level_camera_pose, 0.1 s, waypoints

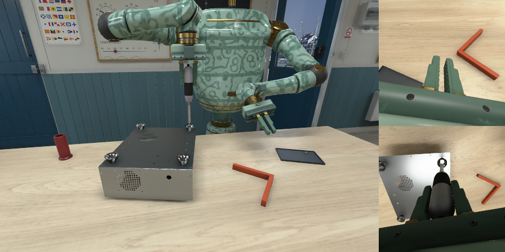R -4 74 639, 0 100 -1, 99 0 10, 31. L 283 238 583, 19 51 -84, -97 25 -7, 9. Base. Camera 364, 0 35 94, 100 1 0
R499519410500600499599500510031 L571560396519551416403525493009 B500500500

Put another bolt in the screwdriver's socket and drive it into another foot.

R499521410500600499599500510000 L571560396519551416403525493010
